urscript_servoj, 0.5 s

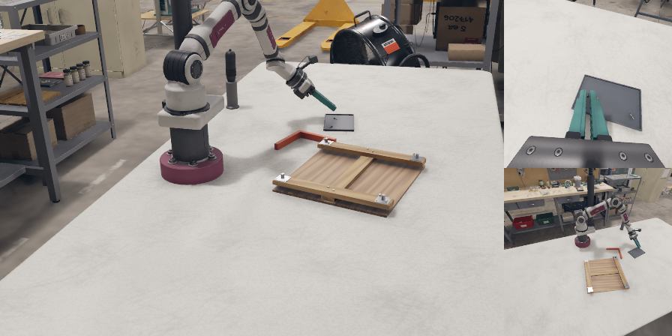R joints -75 58 90 -107 42 -53, 286 501 803, 69 31 -65, 38 -92 -3, 6. Camera 624 -1317 1419, -30 86 -41, 95 31 -4
servoj([-1.3023, 1.0117, 1.5752, -1.8690, 0.7326, -0.9219])
rq_move(236)

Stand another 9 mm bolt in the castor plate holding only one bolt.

servoj([-1.0895, 0.8445, 1.6303, -1.4965, 0.5651, -0.9563])
rq_move(255)
